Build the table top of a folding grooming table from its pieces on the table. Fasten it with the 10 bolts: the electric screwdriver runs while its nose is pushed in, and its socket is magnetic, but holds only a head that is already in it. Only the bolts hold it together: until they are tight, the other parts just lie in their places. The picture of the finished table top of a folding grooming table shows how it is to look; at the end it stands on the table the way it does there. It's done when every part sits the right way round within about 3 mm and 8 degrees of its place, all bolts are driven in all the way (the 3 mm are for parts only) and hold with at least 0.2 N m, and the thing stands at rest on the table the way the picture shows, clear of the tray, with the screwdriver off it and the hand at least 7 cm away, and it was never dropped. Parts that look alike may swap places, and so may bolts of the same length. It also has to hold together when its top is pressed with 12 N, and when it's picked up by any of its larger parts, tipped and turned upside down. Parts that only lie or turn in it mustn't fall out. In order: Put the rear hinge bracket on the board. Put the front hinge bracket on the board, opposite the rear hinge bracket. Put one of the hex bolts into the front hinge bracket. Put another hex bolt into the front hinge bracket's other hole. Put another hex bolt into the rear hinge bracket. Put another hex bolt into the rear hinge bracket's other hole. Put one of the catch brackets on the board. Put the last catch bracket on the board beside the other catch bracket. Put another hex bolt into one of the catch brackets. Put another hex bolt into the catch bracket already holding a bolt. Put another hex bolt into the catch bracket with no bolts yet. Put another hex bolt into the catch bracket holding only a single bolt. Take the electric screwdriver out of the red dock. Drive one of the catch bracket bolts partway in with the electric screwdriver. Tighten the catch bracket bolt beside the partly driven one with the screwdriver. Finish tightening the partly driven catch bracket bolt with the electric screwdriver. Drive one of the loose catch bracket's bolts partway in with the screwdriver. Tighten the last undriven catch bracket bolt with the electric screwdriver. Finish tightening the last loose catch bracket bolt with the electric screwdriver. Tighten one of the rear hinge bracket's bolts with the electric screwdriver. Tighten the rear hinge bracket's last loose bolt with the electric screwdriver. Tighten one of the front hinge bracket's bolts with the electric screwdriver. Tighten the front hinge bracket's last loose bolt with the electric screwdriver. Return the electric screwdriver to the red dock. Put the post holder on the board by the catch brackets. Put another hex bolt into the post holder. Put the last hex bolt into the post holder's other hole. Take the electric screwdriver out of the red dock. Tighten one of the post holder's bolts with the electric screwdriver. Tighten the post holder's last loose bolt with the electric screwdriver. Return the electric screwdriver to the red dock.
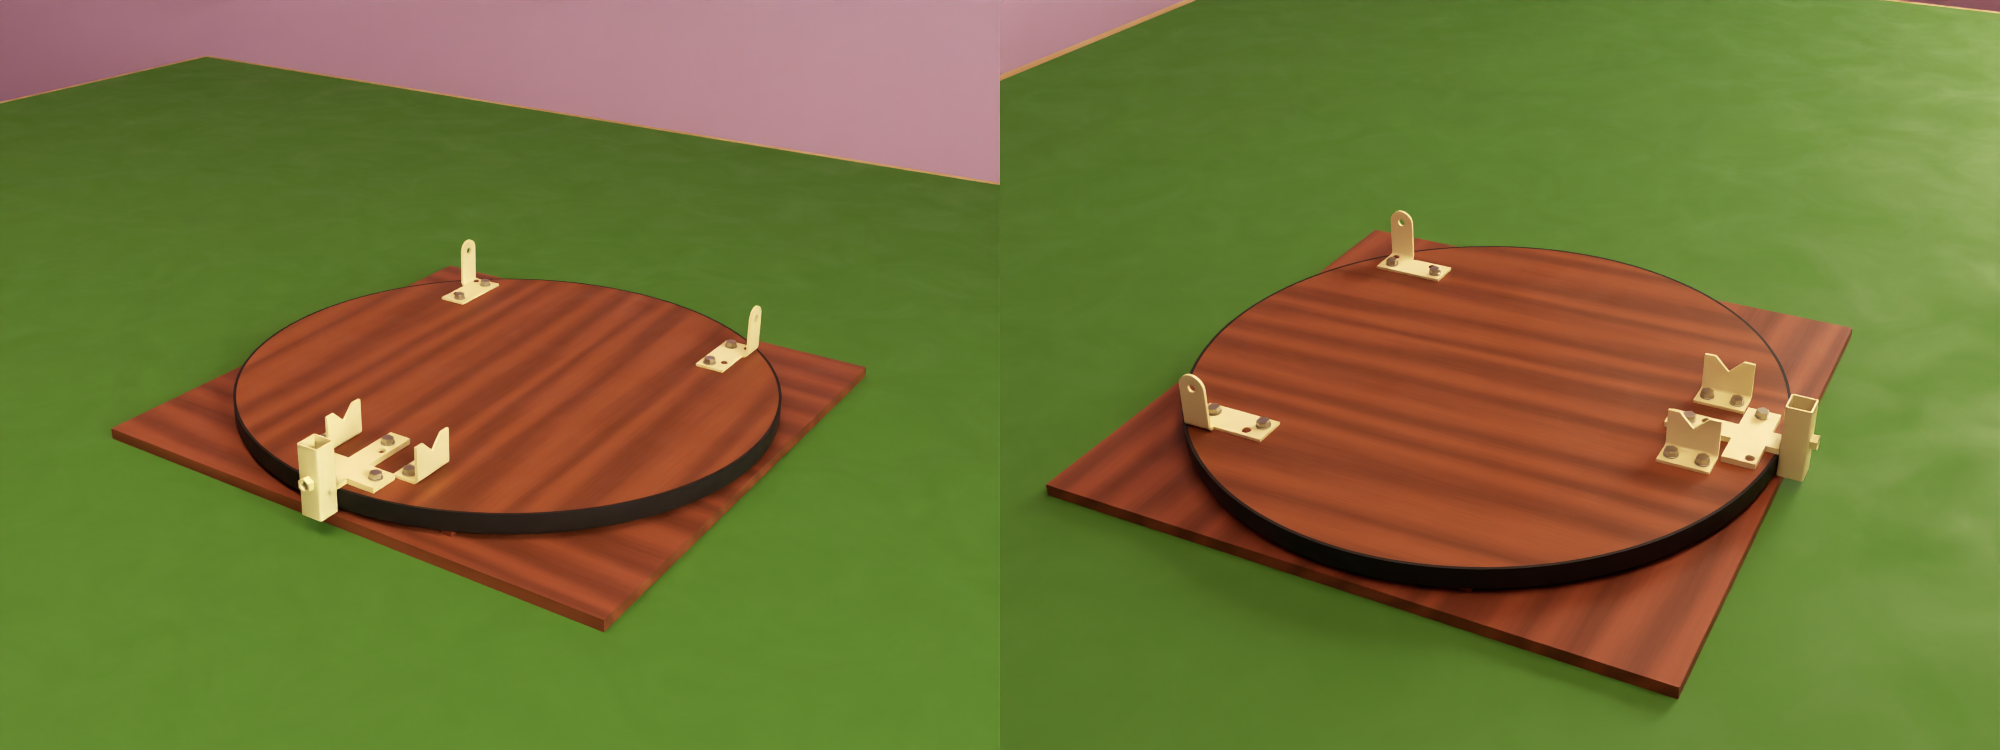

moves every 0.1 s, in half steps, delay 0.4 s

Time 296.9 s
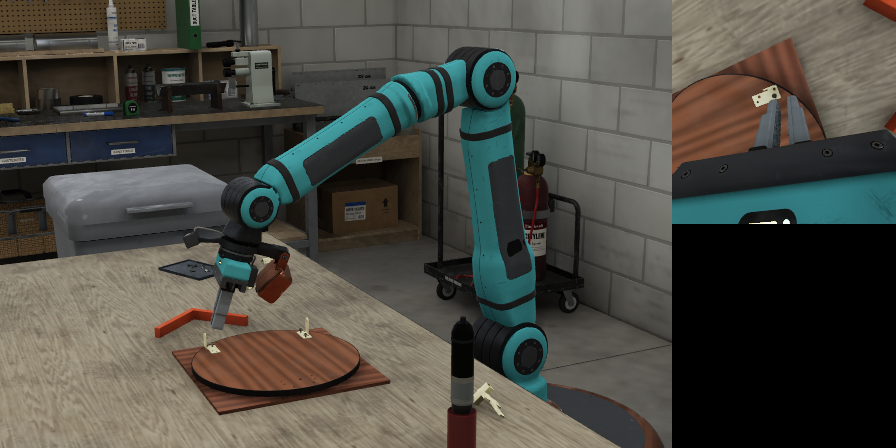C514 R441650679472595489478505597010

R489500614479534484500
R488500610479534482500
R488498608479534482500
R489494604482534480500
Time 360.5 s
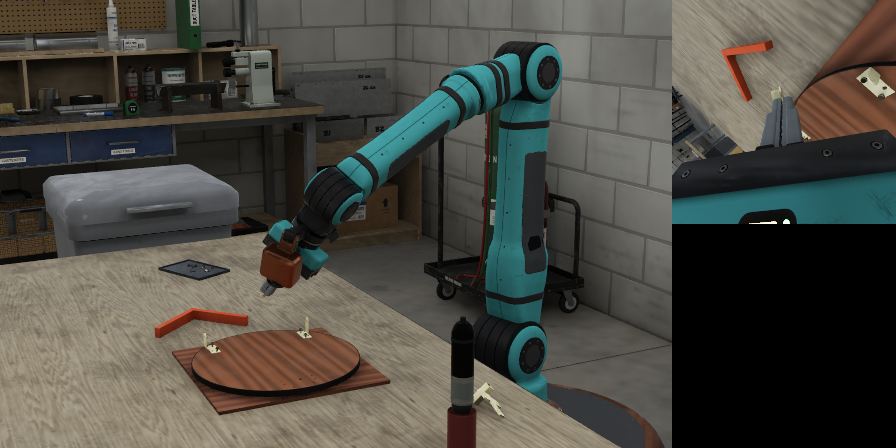C514 R463641697445581518574558466000

R522498398526474473500
R523500395524474470500
R522500392524474470500
R524502393522474470500
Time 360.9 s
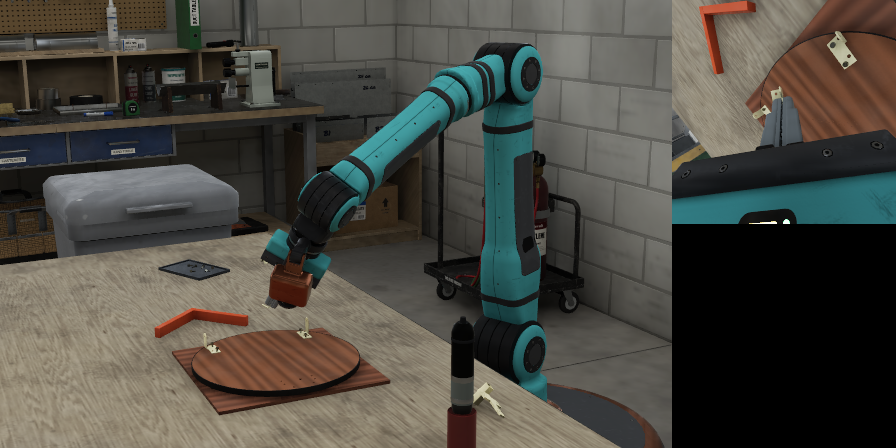C514 R467641679454585525586550489000

R524506393522476470500
R523516395520476471500
R520530402518478473500
R517546424515480476500
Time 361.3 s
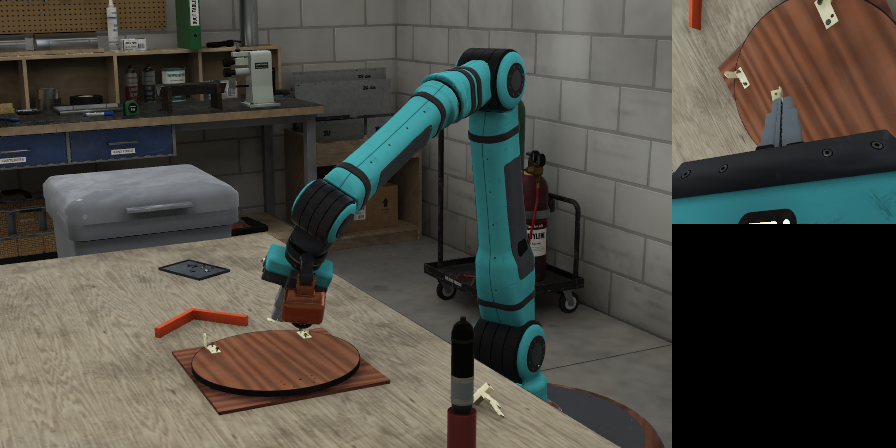C514 R471641657465587534594532514000

R512556449512484480500
R507552473507490487500
R504540489504496493500
R503520496
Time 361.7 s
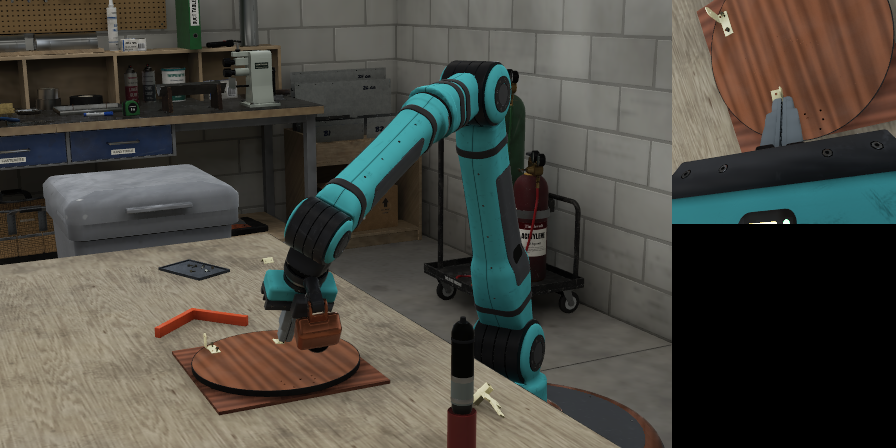C514 R475644637474587541594512532000

hold
R502498502498500500500
hold
hold
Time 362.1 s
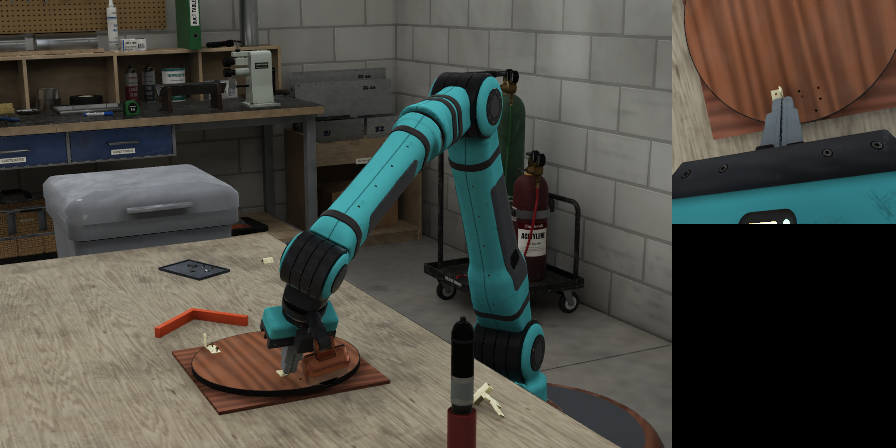C514 R477654630479587545592501540000

R500496502
hold
hold
hold
